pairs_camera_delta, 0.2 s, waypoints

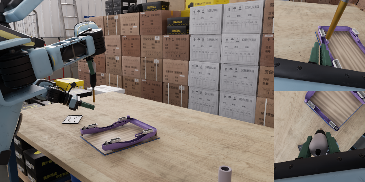R -228 -102 1371, 22 95 21, -2 22 -98, 35. L -243 87 1422, 90 32 29, 23 21 -95, 6. Base. Camera 514, -2 -98 -22

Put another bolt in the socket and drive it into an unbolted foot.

R: position x=+20 y=+9 z=+2 rotation rx=+0.1 ry=-0.2 rz=-0.1 grip=-35 | L: position x=-15 y=-1 z=+5 rotation rx=-5.0 ry=-2.8 rz=+0.7 grip=+2 | base forward=+0 left=+0 turn_left=+0.0
